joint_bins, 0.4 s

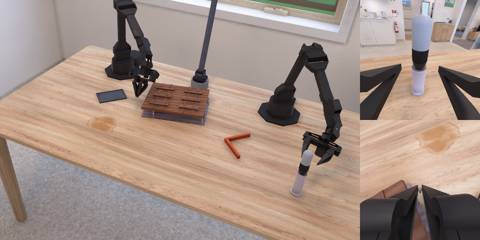R joints 54 5 116 -38 43 92, 372 -188 94, 54 3 -84, -18 -97 -15, 6. L joints -42 18 113 97 55 52, 525 666 141, 92 -27 -29, -28 -96 0, 62. Camera 1721 614 1085, -74 -31 -59, -42 91 4

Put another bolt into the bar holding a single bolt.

152 136 125 78 114 121 0 128 128 128 128 128 128 241
